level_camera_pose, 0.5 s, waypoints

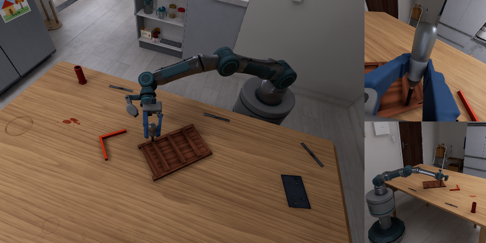R -78 736 489, 8 36 -93, -100 0 -9, 29. Base. Camera 887, 7 79 61, 100 -9 0
R480684372508536407400500491029 B500500500

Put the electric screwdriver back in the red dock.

R480684372509536407400500491000 B500501500
